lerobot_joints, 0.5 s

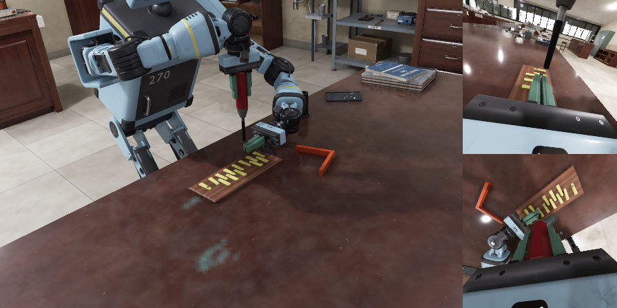R joints 130 15 -83 78 -82 102 -96, 551 -56 266, -1 -1 -100, -35 -94 1, 33. L joints 84 24 -76 73 -25 43 -101, 551 -46 78, -1 -100 -8, -100 1 1, 2. Torso joints 375. Base. Camera 1437 -889 731, -66 58 -48, 69 72 -8
{"right_j1.pos": 130.1, "right_j2.pos": 15.3, "right_j3.pos": -83.3, "right_j4.pos": 77.6, "right_j5.pos": -81.7, "right_j6.pos": 101.7, "right_j7.pos": -95.7, "right_grip.pos": 30, "left_j1.pos": 84.0, "left_j2.pos": 24.4, "left_j3.pos": -76.3, "left_j4.pos": 72.7, "left_j5.pos": -24.6, "left_j6.pos": 43.2, "left_j7.pos": -101.4, "left_grip.pos": 2, "t1.pos": 374.6, "forward.pos": 0.0, "left.pos": 0.0, "turn_left.pos": 0.0}

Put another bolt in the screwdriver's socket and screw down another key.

{"right_j1.pos": 128.7, "right_j2.pos": 15.3, "right_j3.pos": -84.0, "right_j4.pos": 77.5, "right_j5.pos": -82.9, "right_j6.pos": 100.4, "right_j7.pos": -96.2, "right_grip.pos": 0, "left_j1.pos": 84.0, "left_j2.pos": 24.5, "left_j3.pos": -76.3, "left_j4.pos": 72.9, "left_j5.pos": -24.6, "left_j6.pos": 43.1, "left_j7.pos": -101.3, "left_grip.pos": 4, "t1.pos": 374.7, "forward.pos": 0.0, "left.pos": 0.0, "turn_left.pos": 0.0}
